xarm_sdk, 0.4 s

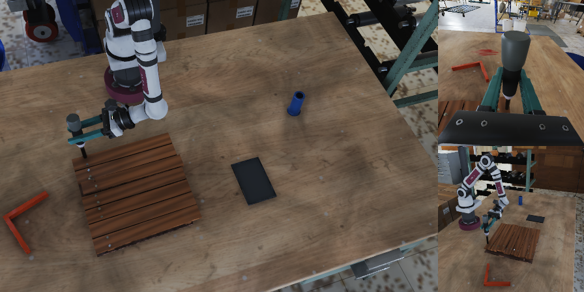R 277 -208 171, -11 -94 -31, -99 11 0, 29. Camera 1003 -117 1210, -47 24 -85, 32 94 8
arm.set_servo_cartesian([277.2, -208.4, 170.6, 179.8, -71.8, -96.1])
arm.set_gripper_position(310)

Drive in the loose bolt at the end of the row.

arm.set_servo_cartesian([277.7, -207.2, 167.1, 180.3, -71.4, -96.6])
arm.set_gripper_position(0)
